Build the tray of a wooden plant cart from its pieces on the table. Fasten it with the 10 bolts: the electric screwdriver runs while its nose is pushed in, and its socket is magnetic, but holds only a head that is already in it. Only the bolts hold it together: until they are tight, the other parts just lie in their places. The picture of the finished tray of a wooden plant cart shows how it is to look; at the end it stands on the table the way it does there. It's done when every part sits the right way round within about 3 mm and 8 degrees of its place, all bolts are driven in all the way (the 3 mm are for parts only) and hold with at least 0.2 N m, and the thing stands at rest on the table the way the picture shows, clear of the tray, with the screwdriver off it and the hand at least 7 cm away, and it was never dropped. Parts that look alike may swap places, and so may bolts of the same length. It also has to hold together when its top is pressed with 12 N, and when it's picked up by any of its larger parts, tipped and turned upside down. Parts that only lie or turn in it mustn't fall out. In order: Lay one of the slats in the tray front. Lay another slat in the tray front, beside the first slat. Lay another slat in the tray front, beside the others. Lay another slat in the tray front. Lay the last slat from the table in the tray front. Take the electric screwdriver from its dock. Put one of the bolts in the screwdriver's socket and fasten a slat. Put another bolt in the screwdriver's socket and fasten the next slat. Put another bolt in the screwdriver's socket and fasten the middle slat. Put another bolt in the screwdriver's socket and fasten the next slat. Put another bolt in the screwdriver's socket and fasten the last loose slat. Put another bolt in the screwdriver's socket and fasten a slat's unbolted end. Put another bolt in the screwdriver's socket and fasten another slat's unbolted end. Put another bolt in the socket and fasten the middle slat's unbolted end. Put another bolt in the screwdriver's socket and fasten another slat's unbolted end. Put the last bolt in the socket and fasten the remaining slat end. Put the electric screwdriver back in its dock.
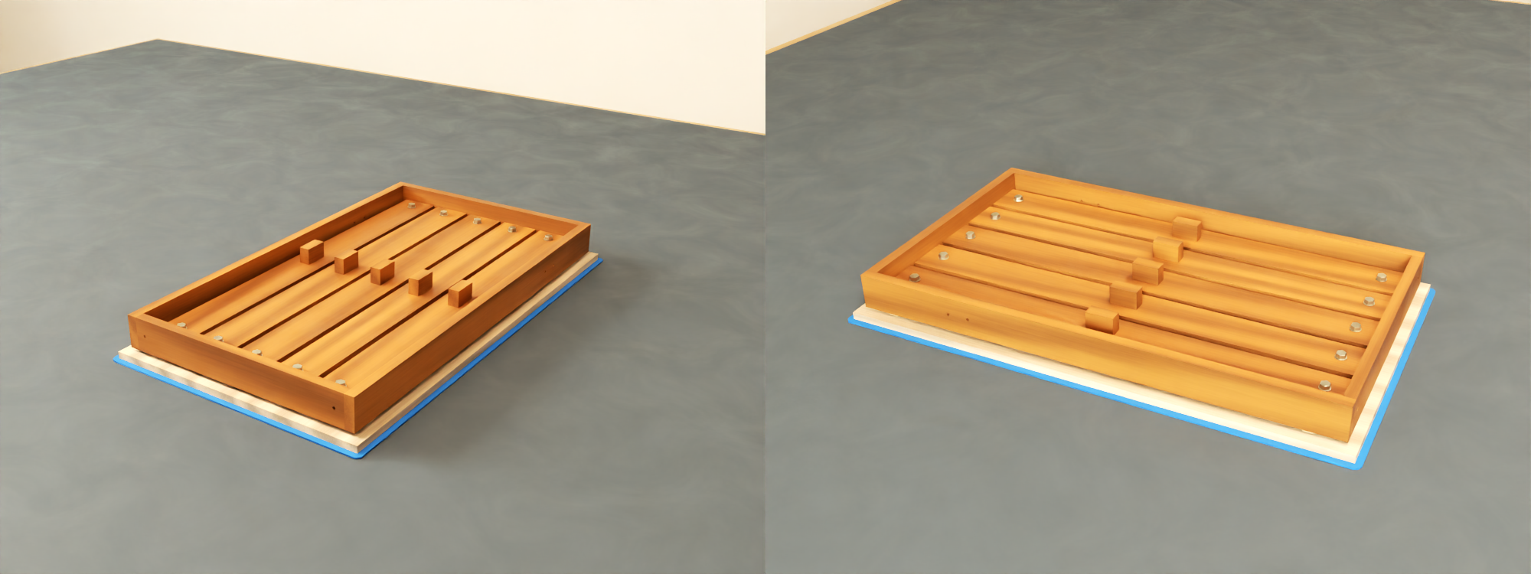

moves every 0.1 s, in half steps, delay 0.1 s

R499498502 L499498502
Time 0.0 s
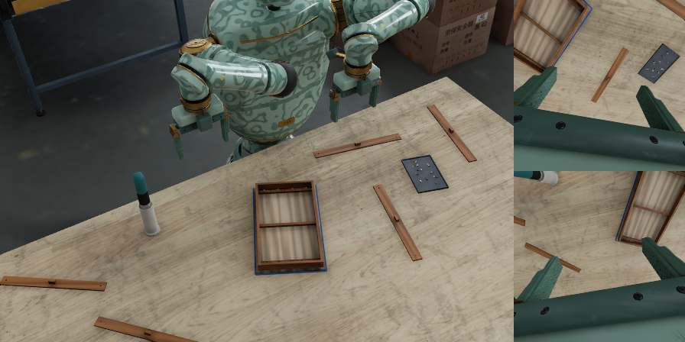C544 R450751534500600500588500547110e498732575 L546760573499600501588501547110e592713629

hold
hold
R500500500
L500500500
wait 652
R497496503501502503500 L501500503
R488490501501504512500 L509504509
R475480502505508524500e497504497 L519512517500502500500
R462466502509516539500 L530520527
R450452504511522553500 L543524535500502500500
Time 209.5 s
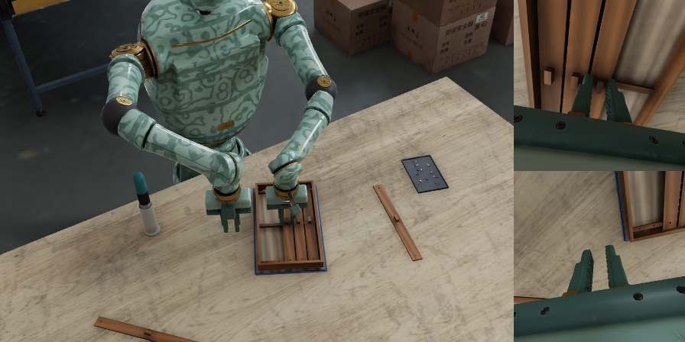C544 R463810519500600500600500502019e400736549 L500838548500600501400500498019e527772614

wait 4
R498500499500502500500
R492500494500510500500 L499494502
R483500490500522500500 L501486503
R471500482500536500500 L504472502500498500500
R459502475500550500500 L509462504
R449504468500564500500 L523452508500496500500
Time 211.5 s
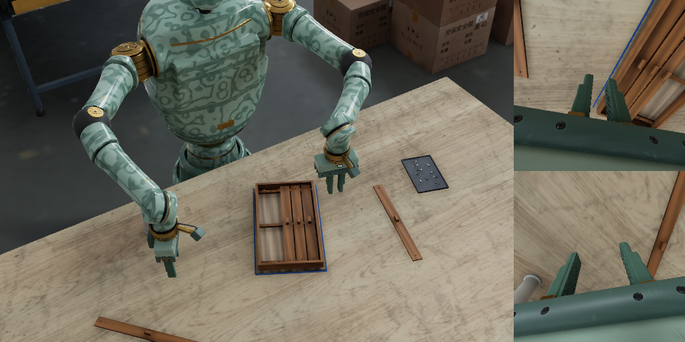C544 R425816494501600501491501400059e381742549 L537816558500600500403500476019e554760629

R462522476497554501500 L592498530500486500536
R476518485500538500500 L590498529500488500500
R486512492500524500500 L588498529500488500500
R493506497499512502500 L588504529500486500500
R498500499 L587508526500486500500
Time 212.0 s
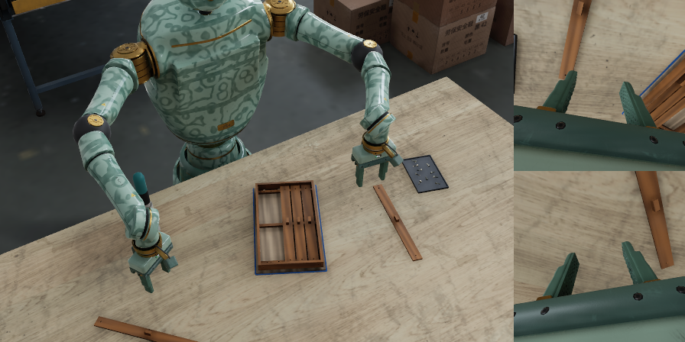C544 R416822489501600500448501415060e380747549 L562816565499600500407499464060e563760638

L587512526500486500500
L585514525500488500500
L573512522501490498500
L558512517499490497500
L541510512498494499500
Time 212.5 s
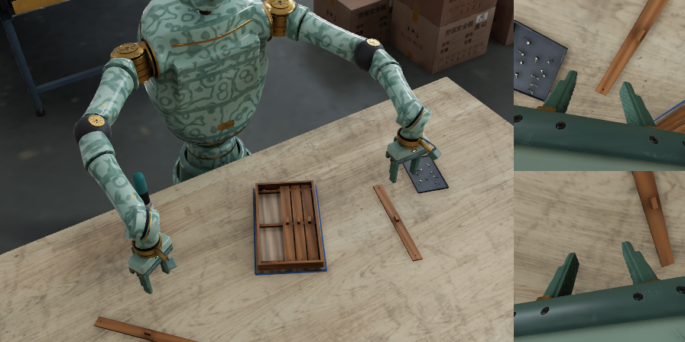C544 R416822489500600500446500416060e381747549 L586819571498600500412498453060e564761641

L526508510500496500500
hold
L502498501
hold
hold
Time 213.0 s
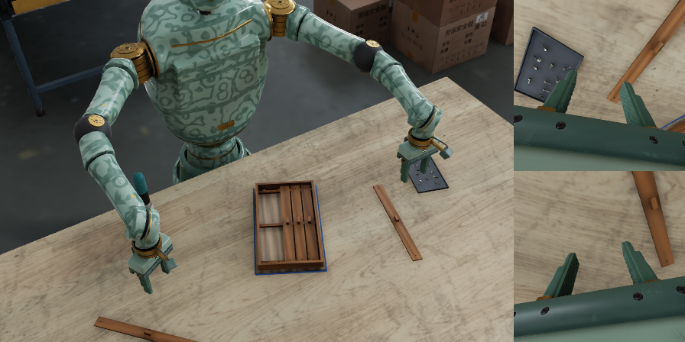C544 R416822488500600500446500416060e381747549 L592821573498600500414498450060e564762641

hold
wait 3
B500497502
B499490507
B497480513
B496469520
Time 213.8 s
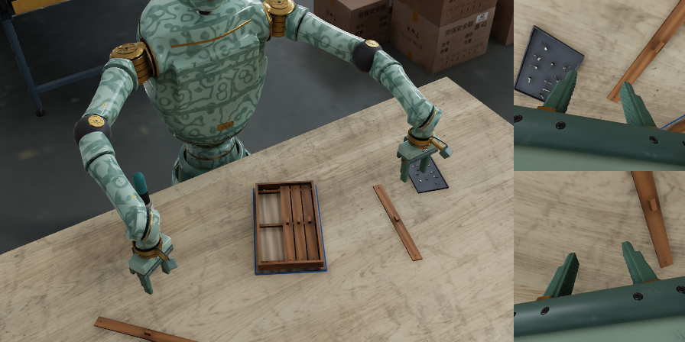C544 R416822488500600500447500415060e380747547 L592821574498600499414498449060e563762641

B495460526
B494454530
B494449534
B494447536
B494448535
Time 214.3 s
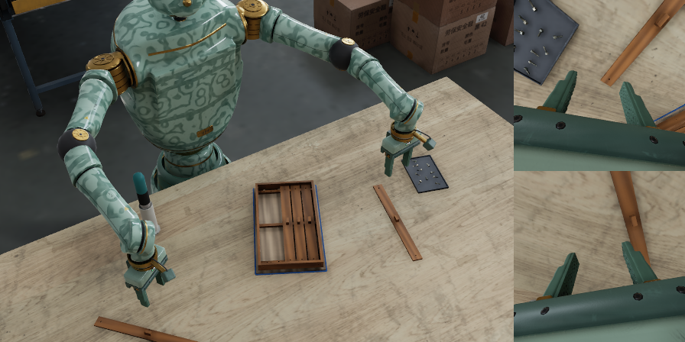C544 R414822478500600500456500410060e372747533 L580821582498600499420498440060e544762646

B495450533
B495454530
L500500500 B495462525
B496471519
B498481512
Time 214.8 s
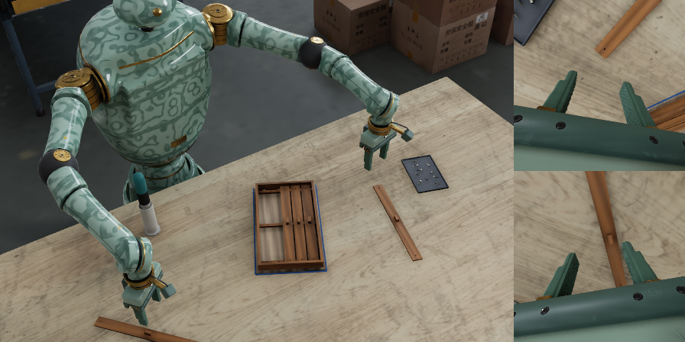C544 R414822466500600500467500405060e366747516 L566821589499600499428498431060e523762648

B499491506
hold
hold
hold
hold
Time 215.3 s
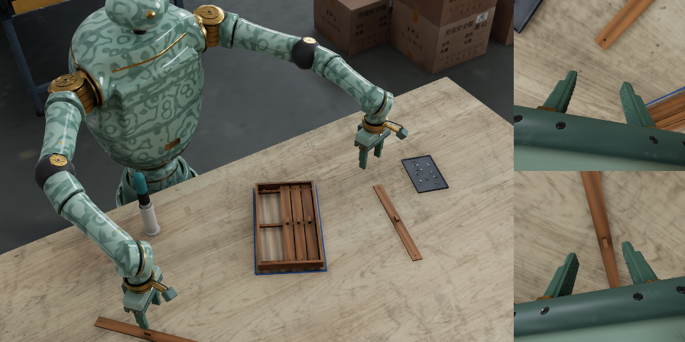C544 R414822464500600500470500405060e365747513 L563821591498600499429498429060e519762648

hold
hold
hold
hold
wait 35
R499500502500500500482
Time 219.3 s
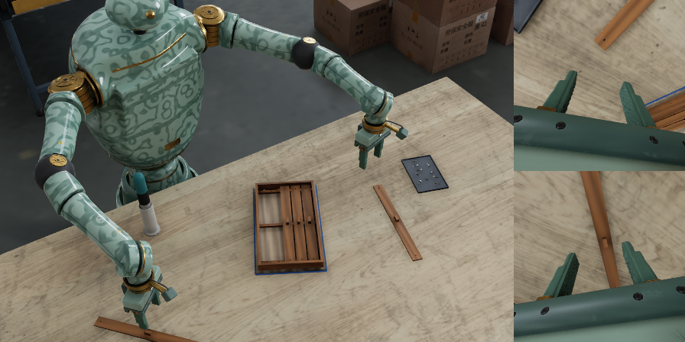C544 R414822464500600500470500405060e365747513 L563821590498600499429498429060e519762648

R496508500
R491520500500500500478
R485538500
R481552498
R481554498
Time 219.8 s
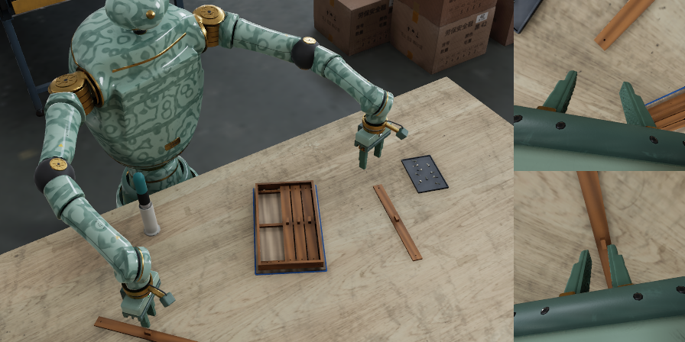C544 R412828464500600500470500405024e364750513 L563821590498600499429498429060e519762648

R487550499
R491542500
R496532500
R498520499
R500512500
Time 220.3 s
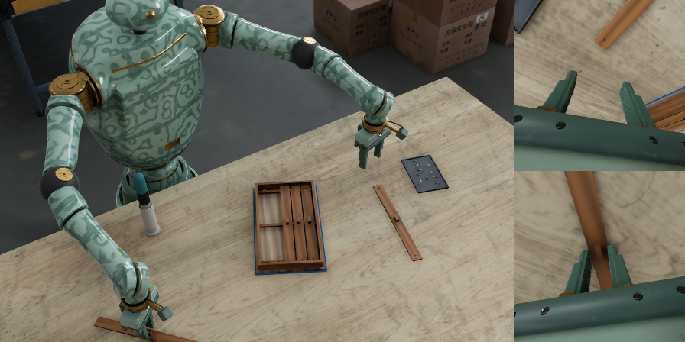C544 R409840463500600500470500405024e365757513 L563821590498600499429498430060e519762648

R500506500
hold
R499498502
R499498502500500500476
hold
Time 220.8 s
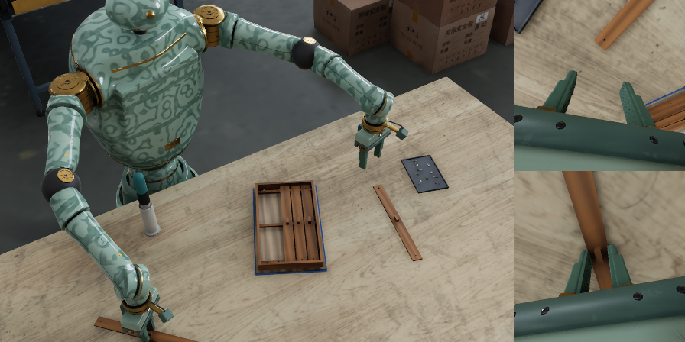C544 R409842463500600500470500405023e366759513 L563821590498600499429498429060e519762648

hold
hold
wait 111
R500492500
R499484502
R499474502
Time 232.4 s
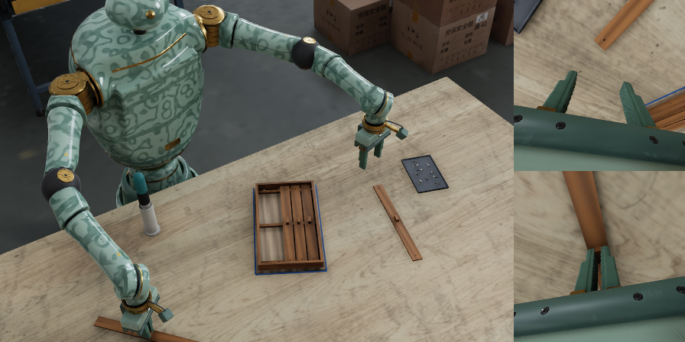C544 R410841463500600500470500405007e366758513 L563821590498600499429498429060e519762648

R499464502
R498450504
R497438503
R495428502
R498422504
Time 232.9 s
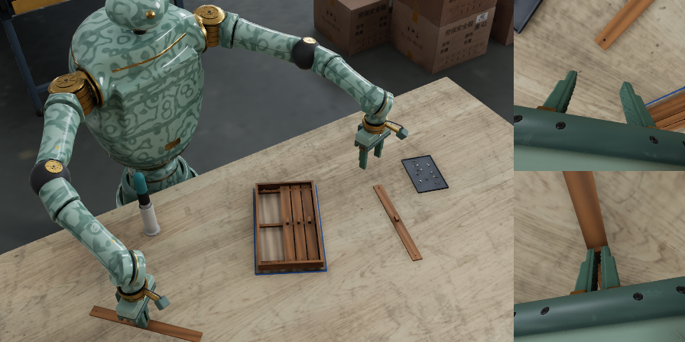C544 R409828463500600500470500405007e361751513 L563821590498600499429498429060e519762648

R498424504
R498436505
R496452505
R496468505500500500500
R498484504
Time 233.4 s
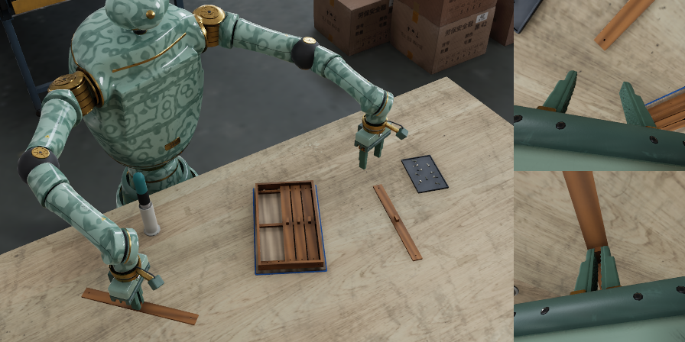C544 R409811464500600500470500405007e357741513 L563821590498600499429498429060e519762648

R499494502
hold
hold
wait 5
B500503497
B500511489
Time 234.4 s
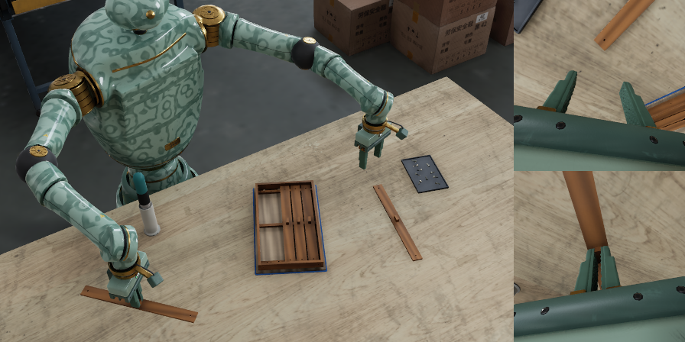C544 R408810465500600500470500405007e356740513 L563821590498600499429498430060e519762648

B500521479
B501531470
B502540461
B502549452
B502555447
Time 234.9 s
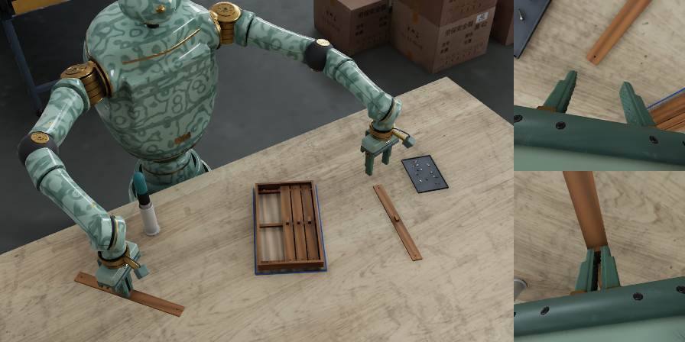C544 R400810474500600500459500409007e354740525 L568821581498600499422498438060e529762645

B503559443
B503561441
B503561440
B503561440
B503557445
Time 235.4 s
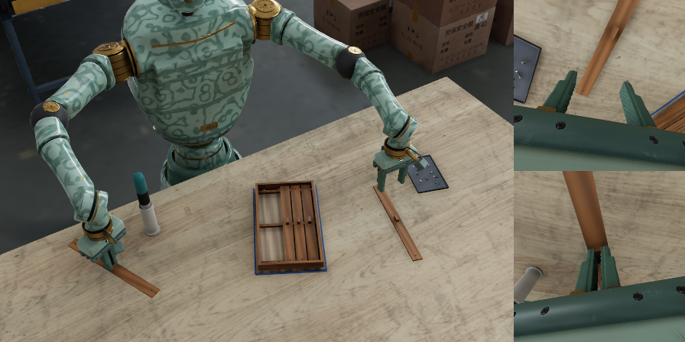C544 R387809495500600500440500420007e354740555 L575821562498600500410498457060e550762633

B502552449
R498500499 B502545456
B501537465
B501527474
B500517483
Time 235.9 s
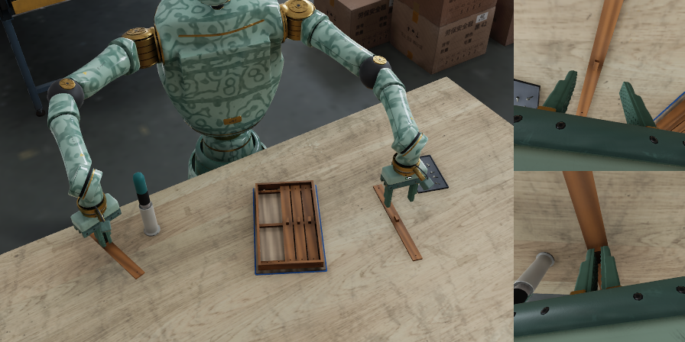C544 R381809513500600500427500431007e359740579 L578821547498600500404498473060e566762621

hold
hold
hold
hold
hold
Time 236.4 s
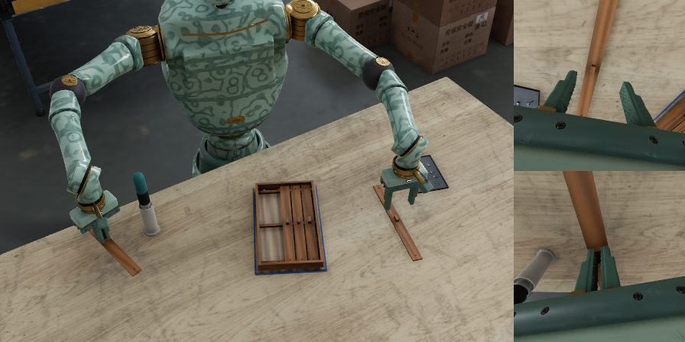C544 R380810515500600500426500433007e360740583 L577821546498600500403498475060e568762618

hold
hold
hold
hold
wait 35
L499500502500500500482
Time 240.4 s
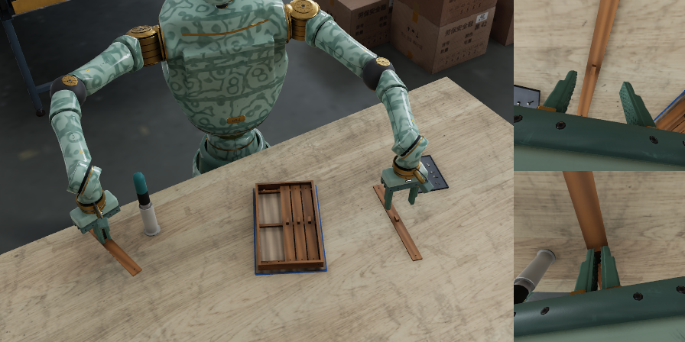C544 R380810515500600500426500433007e360740583 L577821546498600500403498475060e568762618

L500510504
L503522508500500500481
L504538511500502500500
L504550515
L504554515498502499500
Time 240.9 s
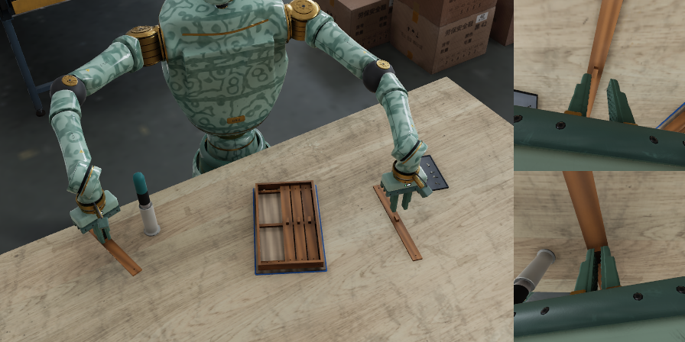C544 R380810515500600500426500433007e360740583 L578828547498600500403498475024e569765619

L502552514
L502542510500502500500
L502532505
L500522504
L501512503
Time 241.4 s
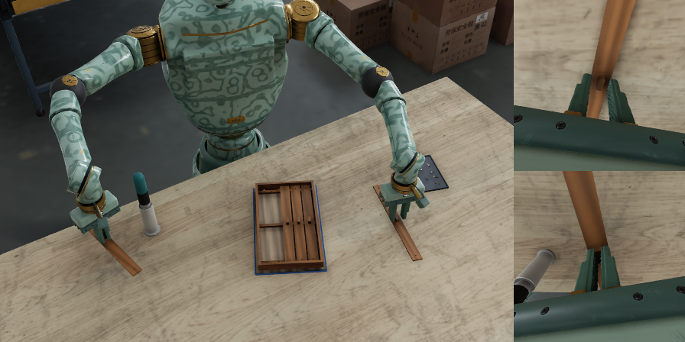C544 R380810515500600500426500433007e360740583 L579840550498600500403498477024e568771621

hold
hold
L500498500498500499476
hold
hold
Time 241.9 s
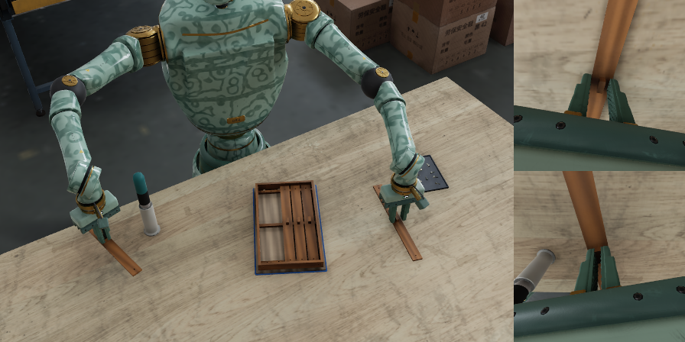C544 R380810515500600500426500433007e360740583 L579841550499600499403499477009e568772621

hold
hold
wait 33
L499496502
L499490502
L499480502
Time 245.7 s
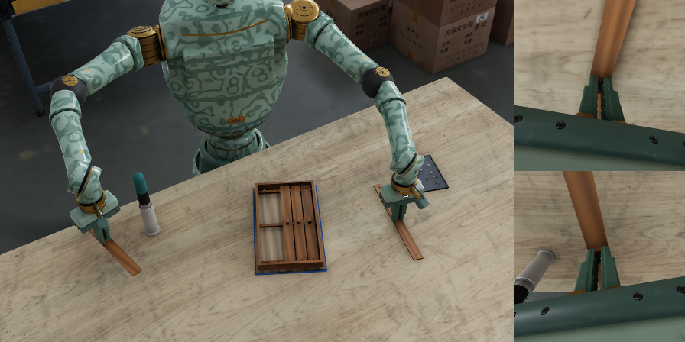C544 R380810515500600500426500433007e360740583 L579841550499600499403499477007e569772622

L499468502
L493458501
L478446501500502500500
L462442501499504502500
L447446500499504502500e514472504
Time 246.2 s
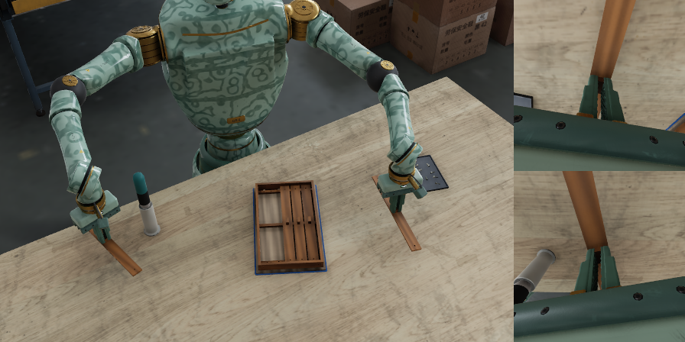C544 R380810515500600500426500433007e360740583 L576830550499600499403499478007e572768623

L432450500499506502500
L418460498500508500500
L408472496497506501500
L402484493497506501500
L400492492497508501500
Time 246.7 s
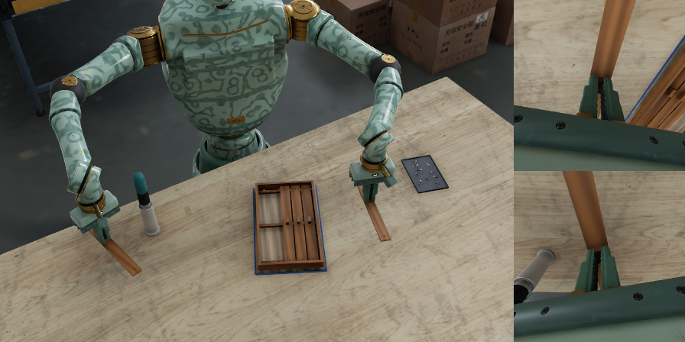C544 R380809515500600500426500433007e360741583 L554819550499600497401498483007e573763623

L398496493498508499500
L397498495498506499500
L397502495497506501500
L399508496496508500500
L397508495496508500500e451500467
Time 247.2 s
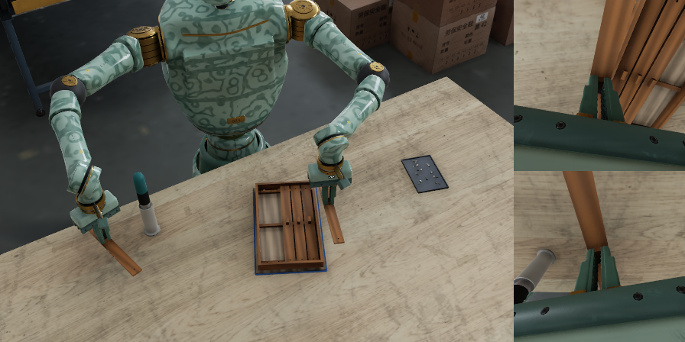C544 R380810515500600500426500433007e360741583 L526820548499600495401498490007e564763615

L396508493497506501500
L401512495497506501500
L409518498496506500500
L425518497496506500500
L442514498
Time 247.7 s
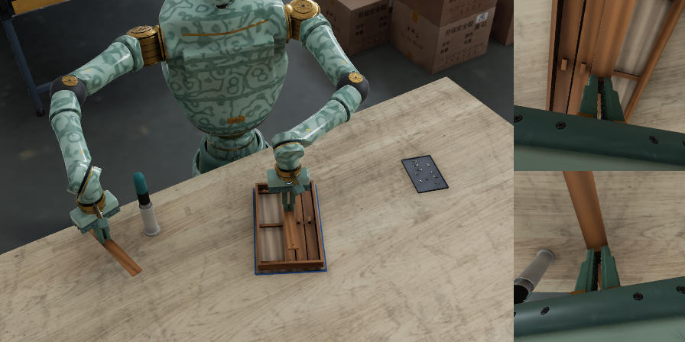C544 R380810515500600500426500433007e360740583 L499824547499600493400499496007e549765607

L461512500500502500500
L478508499498502499500
hold
hold
hold
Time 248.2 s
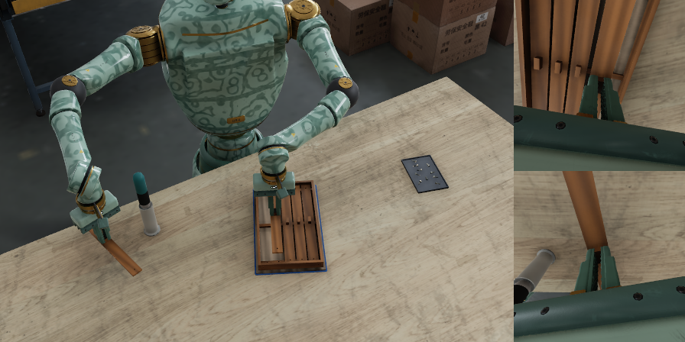C544 R380810515500600500426500433007e360740583 L492826547499600492400499498007e542767604

L499498502
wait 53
L502506501
L504518500501500498500
L504524500
L502526501499500497500
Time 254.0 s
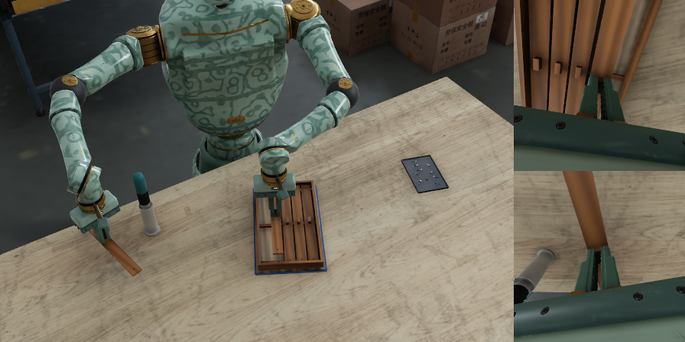C544 R380809515500600500426500433007e360740583 L492828547500600492400499498007e541768604

L500522504
L499516506500500500500
L499512506504500500500
L499510506
L499508506504500500500
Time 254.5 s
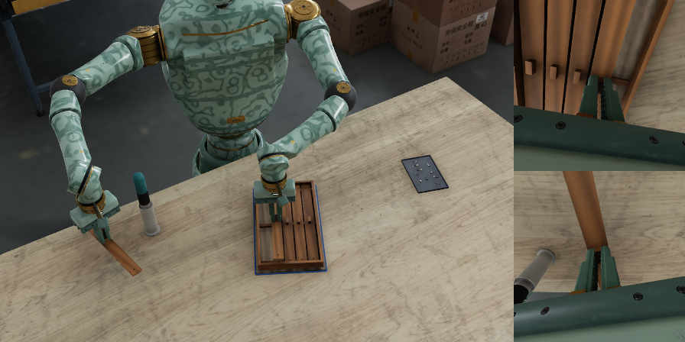C544 R380809515500600500426500433007e360740583 L492834547501600493400501498007e540771605

L500508504506500501500
L499508502506500501500
L499508502506500501500
L500508500
L501506498503500499500
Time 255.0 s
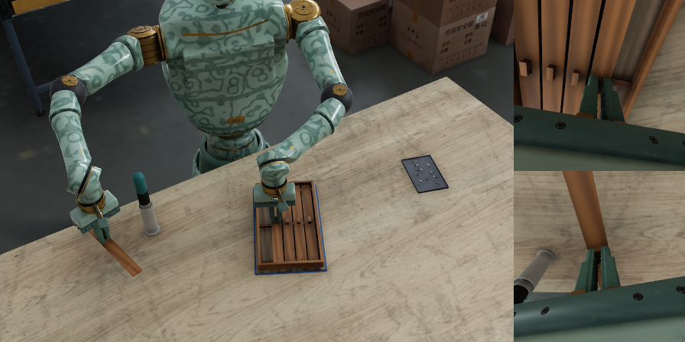C544 R380810514500600500426500433007e360740583 L492836548500600499400500498007e538772604

L501504498
L502502501
L502502501
L500502500500500500515
L500500500502500501512
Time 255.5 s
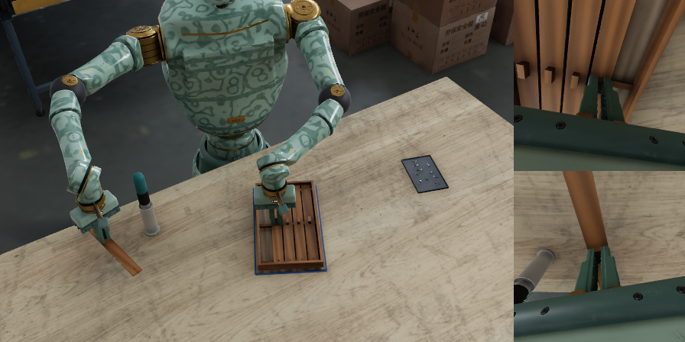C544 R380809515500600500426500433007e360740583 L492838548501600500400501498007e536773604

hold
hold
L501498503
hold
hold
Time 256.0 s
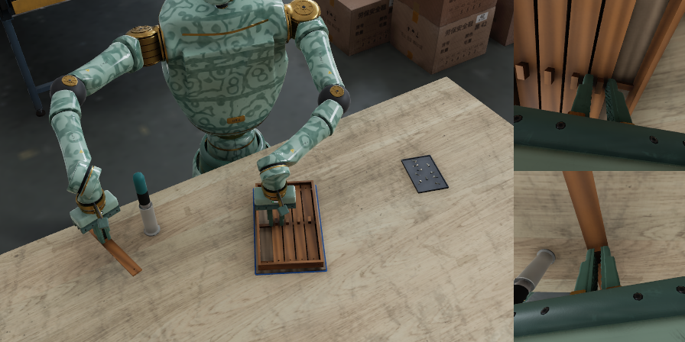C544 R380810515500600500426500433007e360740583 L492838548500600501400500498019e536773604

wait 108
R499496502
R499486502500502500500 L500494500
R500474500500506500500 L499486502
R500456500500510500500 L501472503
R500438500500512500500 L504460502
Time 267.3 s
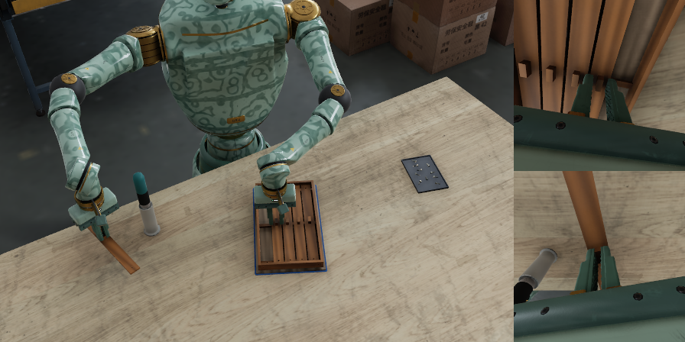C544 R380806514500600500424500435007e360739583 L492836548500600501400500498019e536772604

R500418500500516500500 L511448505
R501404503500520500500 L517438510
R511404505500520500500 L528432515499500502500
R525412507502522501500 L536430516501500503500
R543428511502524501500 L538436517
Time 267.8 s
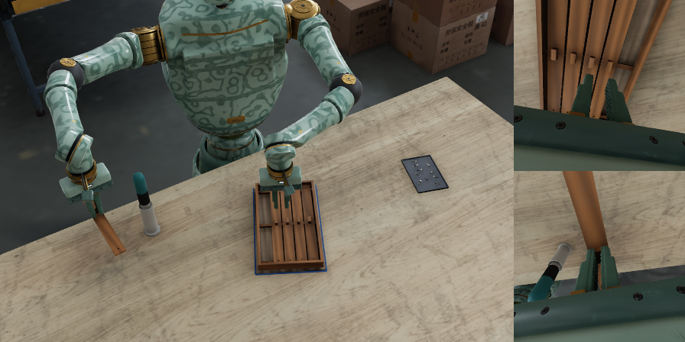C544 R382782515500600500414500449007e361729584 L497820550500600500400500498019e544765605

R560446514500522500500 L534450517e537462510
R576468517500522500500 L525464513
R589484521500522500500 L516476507
R598492522500520500500 L507488503
R599496523500520500500 L503496503
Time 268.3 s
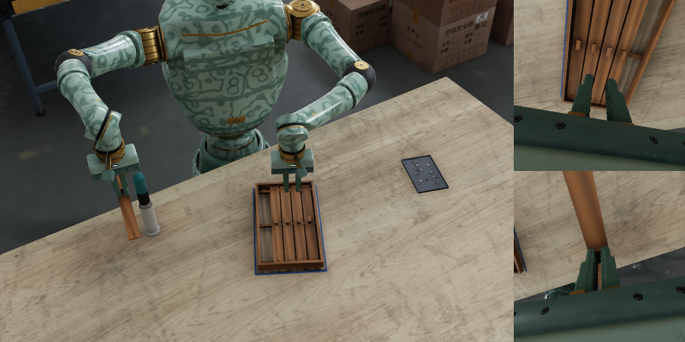C544 R402772519500600500405500469007e368722583 L504809553499600501400499498019e553756607

R600498521501520498500
R601500524501520498500
R600502525500520500500
R594500525498520499500
R582500522499518497500
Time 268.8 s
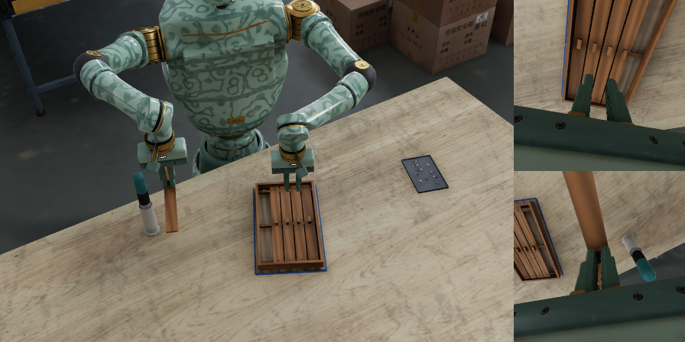C544 R430772525499600500401499489007e381721579 L505809553499600501400499498019e553756607

R567500517501514498500
R547498512500510500500
R532498508500506500500
R515498505
hold
